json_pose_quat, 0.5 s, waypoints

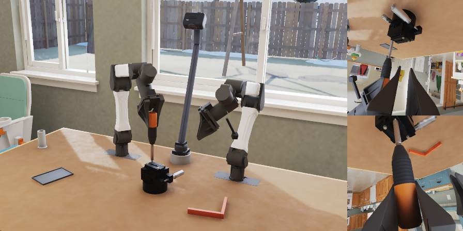R 286 -6 268, 43 56 -71, -79 61 0, 36. L 248 187 235, 36 -71 -60, 89 45 0, 17. Camera 1555 667 728, -87 -40 -28, -42 91 2
{"right": {"position": [0.286, -0.006, 0.268], "rotation": [0.340, -0.409, 0.830, 0.168], "gripper": 0.036}, "left": {"position": [0.248, 0.187, 0.235], "rotation": [0.380, 0.472, 0.761, -0.233], "gripper": 0.017}}

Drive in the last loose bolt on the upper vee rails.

{"right": {"position": [0.285, -0.008, 0.267], "gripper": 0.026}, "left": {"rotation": [0.378, 0.474, 0.761, -0.232]}}
